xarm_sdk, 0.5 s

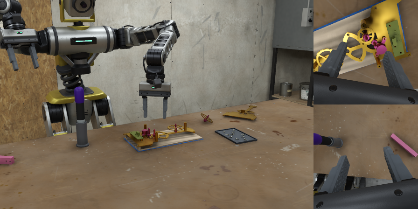R 398 -286 303, 41 11 -91, 26 -97 0, 58. L 546 121 111, -1 -2 -100, -61 -79 2, 60. Base. Camera 1554 -428 450, -85 47 -25, 48 87 -1
right.set_servo_cartesian([397.6, -286.4, 302.7, 179.9, -25.0, 14.9])
right.set_gripper_position(444)
left.set_servo_cartesian([546.4, 121.0, 110.6, 179.0, -0.4, -37.3])
left.set_gripper_position(460)
base.move(0.0, 0.0, 0.0)

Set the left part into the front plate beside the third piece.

right.set_servo_cartesian([397.6, -286.5, 302.6, 179.9, -25.0, 14.9])
left.set_servo_cartesian([541.1, 139.9, 131.7, 178.1, 0.5, -31.6])
left.set_gripper_position(157)
base.move(0.0, 0.1, 0.0)
